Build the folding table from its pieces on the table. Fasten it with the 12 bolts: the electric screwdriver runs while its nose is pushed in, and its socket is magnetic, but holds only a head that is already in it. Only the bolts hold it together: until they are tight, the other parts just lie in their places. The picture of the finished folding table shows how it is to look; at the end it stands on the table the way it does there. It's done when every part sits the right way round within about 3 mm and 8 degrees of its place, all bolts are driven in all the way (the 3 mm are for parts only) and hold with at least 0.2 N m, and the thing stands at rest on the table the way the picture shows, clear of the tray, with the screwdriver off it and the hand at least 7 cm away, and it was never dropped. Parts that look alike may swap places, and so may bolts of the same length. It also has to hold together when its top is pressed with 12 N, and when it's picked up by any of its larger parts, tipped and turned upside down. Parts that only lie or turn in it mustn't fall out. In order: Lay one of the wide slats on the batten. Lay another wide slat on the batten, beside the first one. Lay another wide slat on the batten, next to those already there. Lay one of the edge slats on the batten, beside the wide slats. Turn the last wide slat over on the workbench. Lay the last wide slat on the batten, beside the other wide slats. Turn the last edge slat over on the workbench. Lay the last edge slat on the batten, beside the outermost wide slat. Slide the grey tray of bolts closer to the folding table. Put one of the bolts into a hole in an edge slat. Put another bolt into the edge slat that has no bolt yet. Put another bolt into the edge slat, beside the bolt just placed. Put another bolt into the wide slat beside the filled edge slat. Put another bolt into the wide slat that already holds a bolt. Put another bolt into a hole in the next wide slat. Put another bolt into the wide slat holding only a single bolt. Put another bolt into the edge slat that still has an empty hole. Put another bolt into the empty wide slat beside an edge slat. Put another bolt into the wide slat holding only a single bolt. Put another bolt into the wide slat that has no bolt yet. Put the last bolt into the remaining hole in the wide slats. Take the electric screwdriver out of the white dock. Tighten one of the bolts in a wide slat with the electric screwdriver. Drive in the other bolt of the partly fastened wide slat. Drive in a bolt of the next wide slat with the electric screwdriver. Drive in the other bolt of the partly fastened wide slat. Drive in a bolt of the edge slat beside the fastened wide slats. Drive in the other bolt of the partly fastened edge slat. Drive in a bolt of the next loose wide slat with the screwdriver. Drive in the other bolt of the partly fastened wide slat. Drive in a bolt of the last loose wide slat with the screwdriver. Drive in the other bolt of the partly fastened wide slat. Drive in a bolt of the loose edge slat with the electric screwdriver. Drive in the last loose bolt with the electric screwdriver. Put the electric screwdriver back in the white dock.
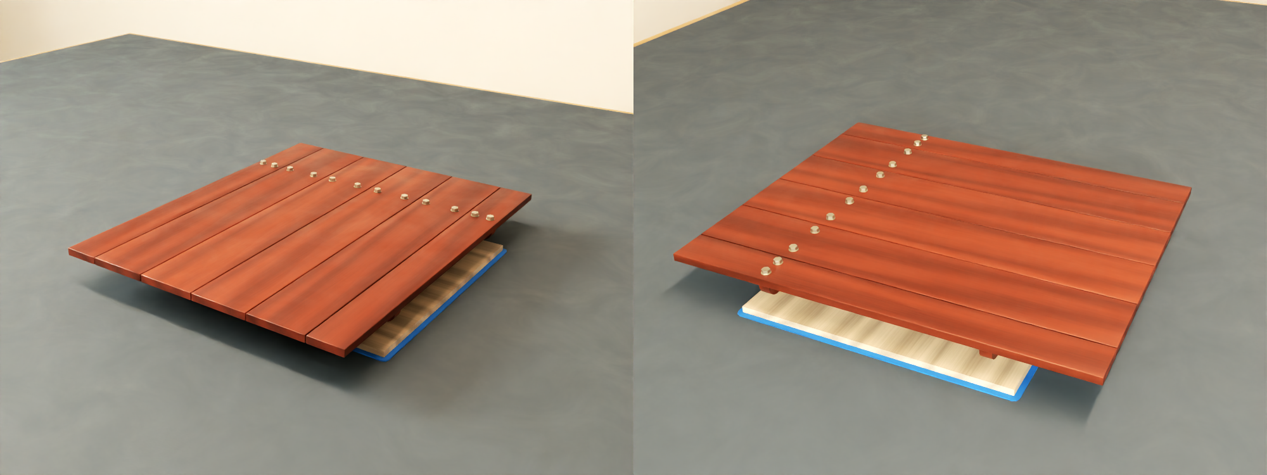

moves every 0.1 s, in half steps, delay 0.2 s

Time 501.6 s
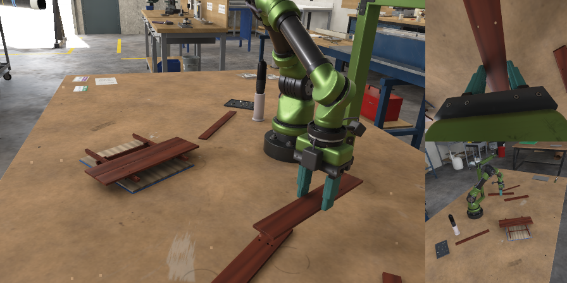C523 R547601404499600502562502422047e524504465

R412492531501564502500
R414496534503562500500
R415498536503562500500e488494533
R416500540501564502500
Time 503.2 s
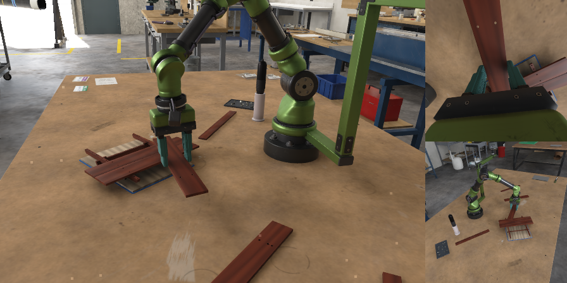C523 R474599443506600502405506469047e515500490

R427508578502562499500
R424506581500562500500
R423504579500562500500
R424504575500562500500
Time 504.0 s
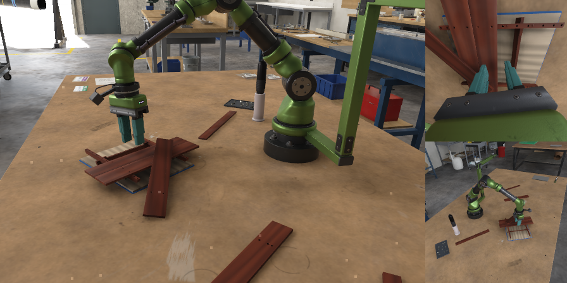C523 R442602476507600495419508558038e504508500

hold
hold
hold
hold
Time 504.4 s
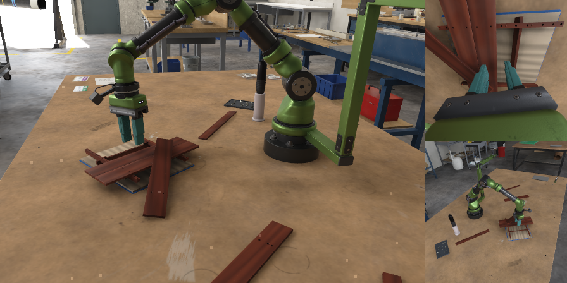C523 R443602475507600496417508555038e504508500

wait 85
R503498495501498502503
R514492483504490502500
R529488466508480504510
R542494447512468505500
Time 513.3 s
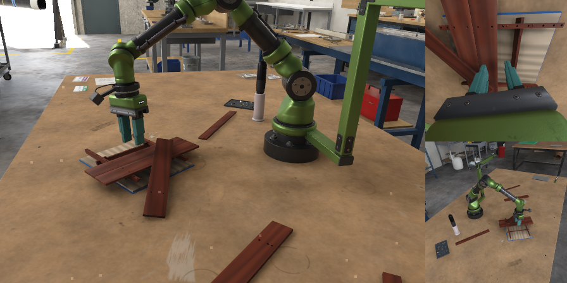C523 R444601474506600496416507554038e505508499

R552500434515460509515
R555500429516454513500
R554500427514454514506e532482463
R552502431514456514500
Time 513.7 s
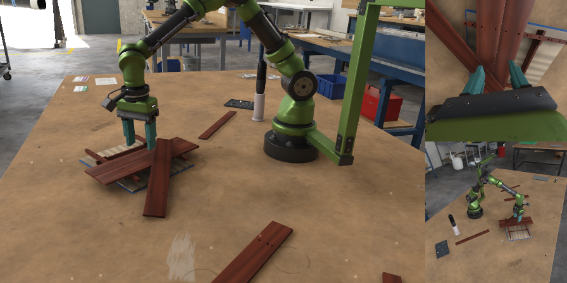C523 R452600463502600505406500534054e510503493

R548504442513460513500
R537510460508470509500
R521512475502482506500
R510508490
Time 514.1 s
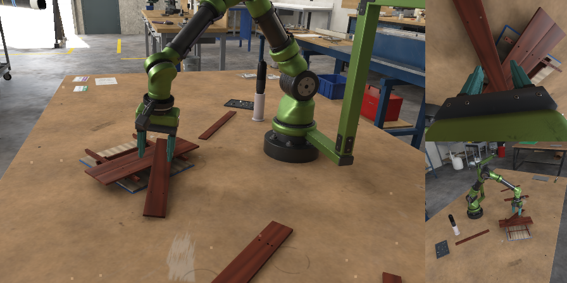C523 R463601449488598515401487501060e517500485

R503502497500498500505
hold
hold
hold
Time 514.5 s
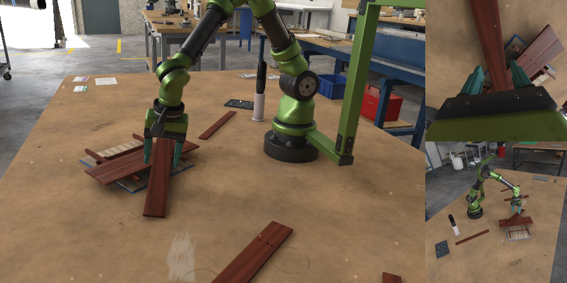C523 R466602446484598515401485492060e518499483

R498500501500500500505
hold
hold
hold
hold
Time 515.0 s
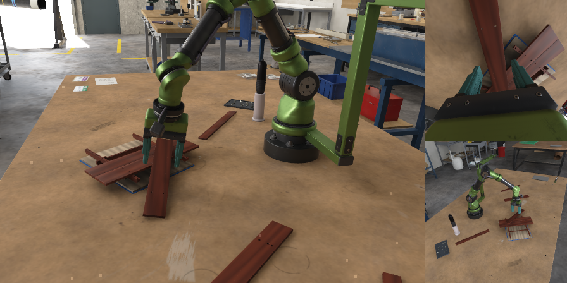C523 R466602446484598515401485492065e518500483

R500500500500500500503
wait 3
R500500500500500500495
hold
hold
R502500499500500500504
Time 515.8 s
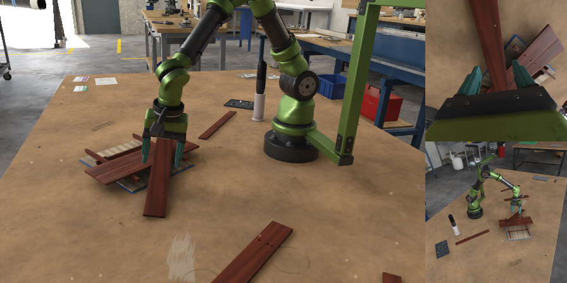C523 R466602446484598515401485492068e518500483

hold
R500500500
hold
hold
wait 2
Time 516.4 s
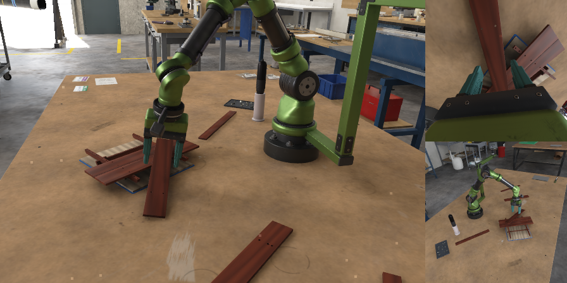C523 R466602446484598515401485492062e518500483

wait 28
R500502500500500500503
R498510501
R498522504500500500496
R498526504
R498522504500500500491
R498518504
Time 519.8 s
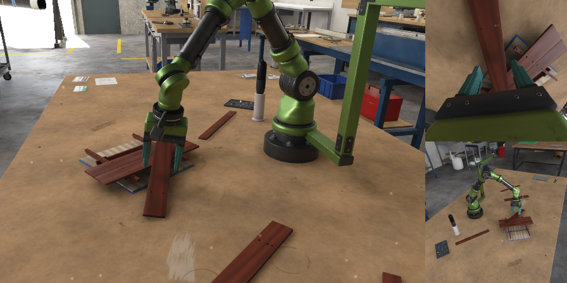C523 R466605446484598515401485493065e517500483

R498516504
R497512503
R497510503
R498508501
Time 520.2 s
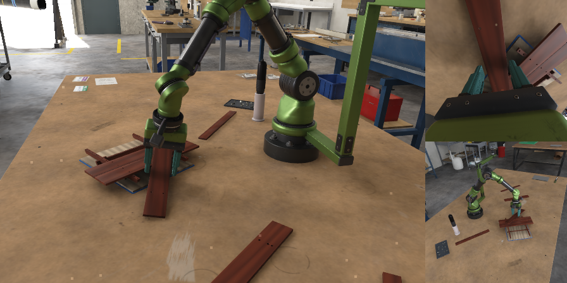C523 R465609447484598515401485493056e515502482

R498506501500500500503
R498504501
hold
hold
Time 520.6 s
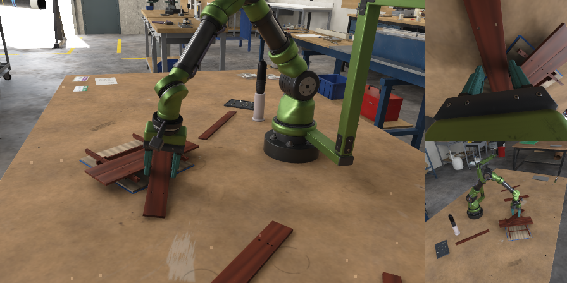C523 R465611448484598515401485492056e514503481

R500500500500500500479
hold
hold
hold
hold
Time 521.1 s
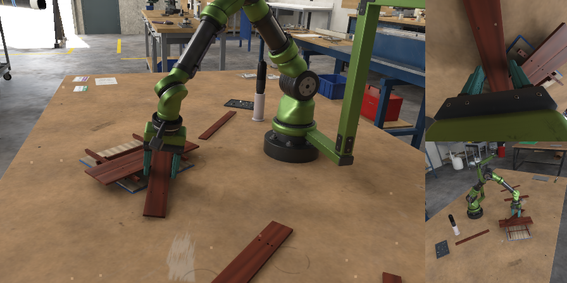C523 R465611448484598515401485493050e514503481

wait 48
R500496500
R498474501500502500500
R492452506499506498500
R476446525495522494500
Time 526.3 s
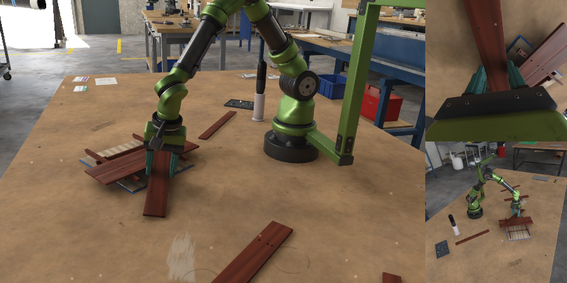C523 R465610448484598515401485493047e514503481

R460452549493538488500e491498539
R445468568489550486500
R437486578486556486500
R435502579484558487500
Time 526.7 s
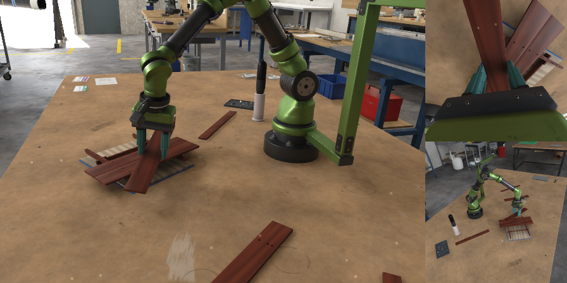C523 R458599455493599513401491513047e515500487

R436510576483556488500
R442522574484550493500
R451532566486542496500
R467536542492528496500
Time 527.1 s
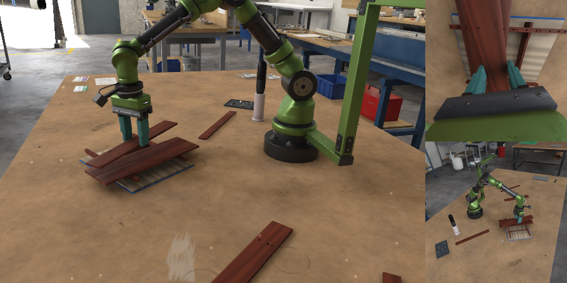C523 R445600472505600501416504554047e507506495

R486534517496512498500
R498522504e492510509
hold
R500500500
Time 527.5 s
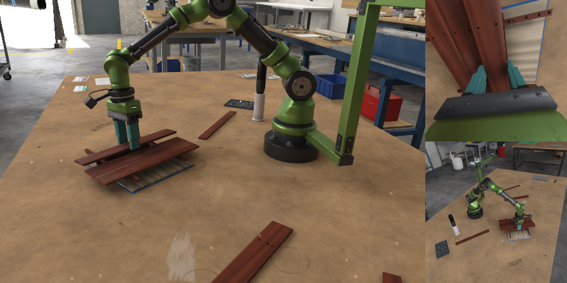C523 R439607479507600494426510567047e501512501

hold
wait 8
R499502498
R499506498
R500508500
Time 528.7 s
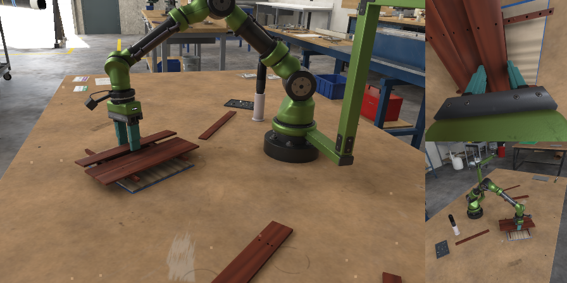C523 R439608479507600494426509567047e500512502

R500506500
R500504500
R500504500
R500504500
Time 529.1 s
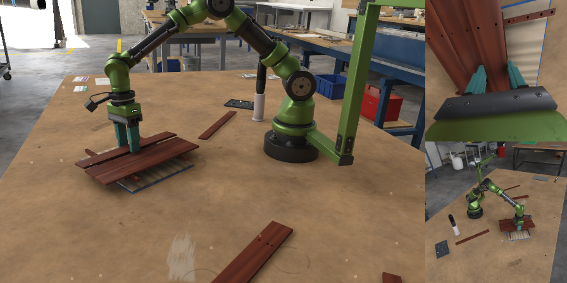C523 R439609479507600494426509567047e500513501

R500504500
hold
hold
hold
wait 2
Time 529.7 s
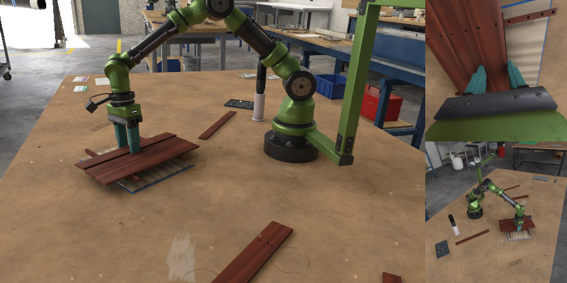C523 R439610479507600494426510567047e499513501

R500502500501500502514
R502500499501500502504
R503500500500500500505
R502498499
R500496500
hold
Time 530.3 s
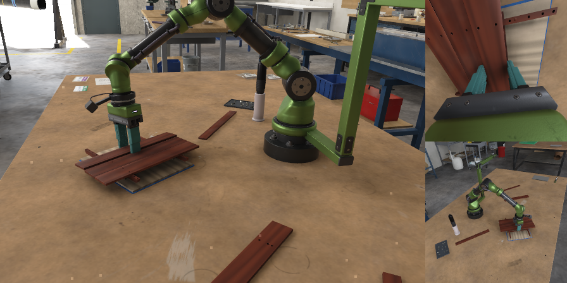C523 R439609479507600494426509567051e500513501

hold
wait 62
R504486505
R510464510
R523456531501498502500
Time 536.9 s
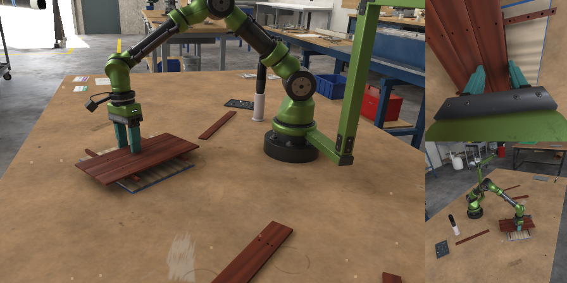C523 R439609479507600494426509567052e500513501

R535462559501494502503
R549476579501492502500
R557488582501492502500
R561498584503492500495
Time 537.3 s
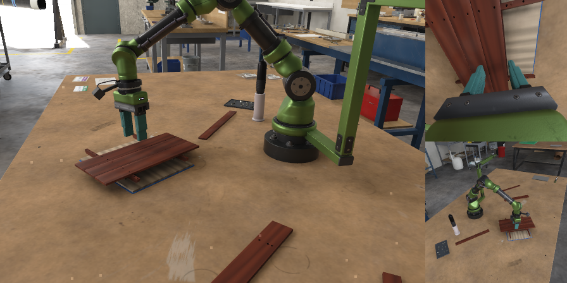C523 R444601486506600494425508565052e507506504

R563502583503492500494e548472530
R564502582501492502500
R566502580501490502500
R569502583503490500500
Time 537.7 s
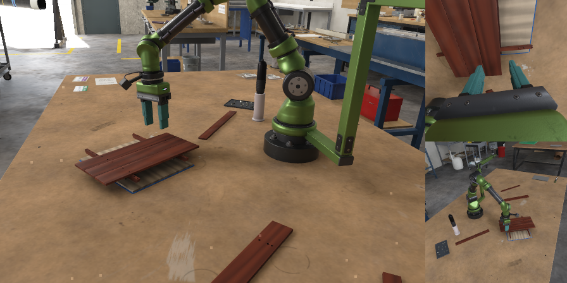C523 R455600502505600496421507561055e518498511

R570502588503490500500
R570500585501490502500
R572498581501488502497
R572498578501488502500
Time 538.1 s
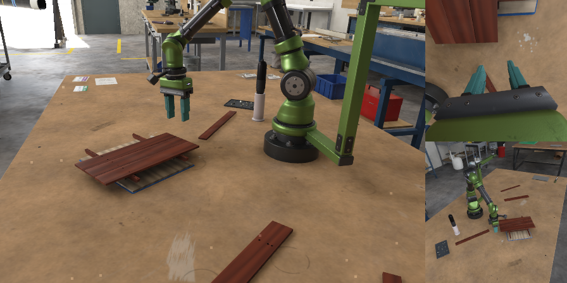C523 R472600523504600497416505555049e529493515

R570500572501488502500
R570504569501488502500e523492494
R573508570501486502500
R568518563501486502500e508498504
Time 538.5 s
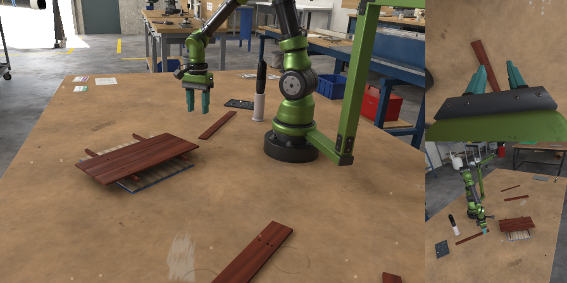C523 R485600538502600498412503548046e538490516

R558532558503490500503
R539540541503492500500e478510518
R520540525
R506528511
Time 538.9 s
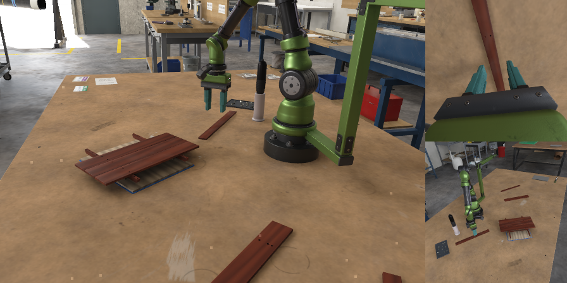C523 R501604553500600499408501539046e540490517

R500512503500500500503
R500502500500500500495
hold
hold
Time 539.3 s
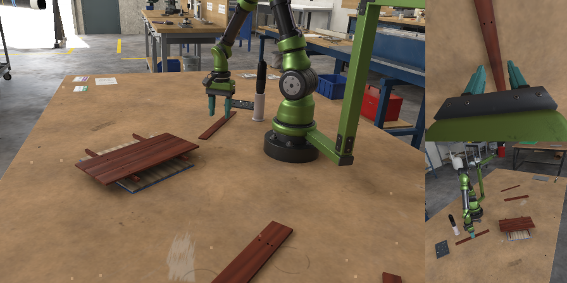C523 R504610557500600499407500537049e536492520

hold
hold
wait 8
R499504498500500500493
R499516496
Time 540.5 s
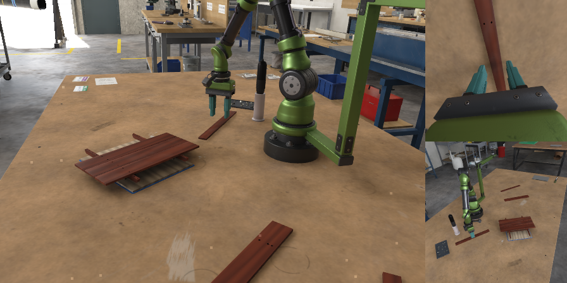C523 R504610557500600500407500537044e536492520

R499526493
R499528496
R500522500
R500516503
